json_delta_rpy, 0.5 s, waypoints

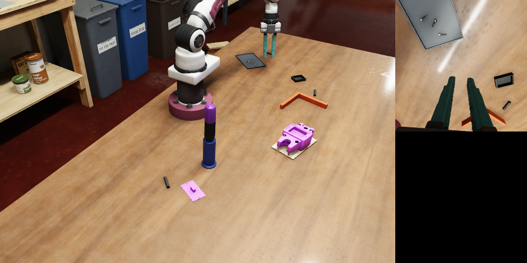R 137 428 848, 16 -20 -97, 89 45 5, 22. Camera 630 -968 1528, -42 68 -61, 85 53 0

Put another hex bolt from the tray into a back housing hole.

{"arm": {"position": {"x": -83.4, "y": 59.3, "z": -22.1}, "rotation": {"roll": 11.0, "pitch": 7.6, "yaw": -27.5}}}
